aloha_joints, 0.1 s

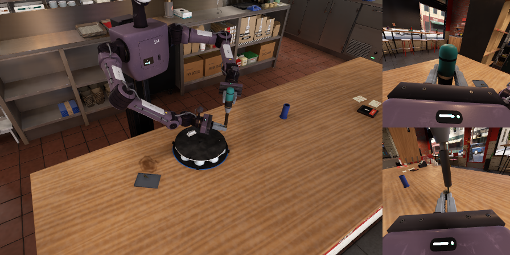R joints 76 24 -123 85 36 -27 -97, 644 46 134, 81 56 -15, 57 -82 -1, 4. L joints 79 52 -96 95 8 12 -98, 654 43 311, 56 -83 -6, -83 -56 1, 36. Torso joints 698. Base. Camera 1197 -748 928, -55 54 -64, 70 71 0
[1.387, 0.902, -1.668, 1.663, 0.143, 0.215, -1.715, 0.32, 1.320, 0.426, -2.153, 1.483, 0.623, -0.474, -1.686, 0.04, 0.698, 0.000, 0.000, 0.000]

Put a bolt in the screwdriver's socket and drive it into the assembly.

[1.393, 0.905, -1.677, 1.666, 0.120, 0.210, -1.718, 0.01, 1.318, 0.431, -2.156, 1.476, 0.635, -0.464, -1.690, 0.00, 0.698, 0.000, 0.000, 0.000]
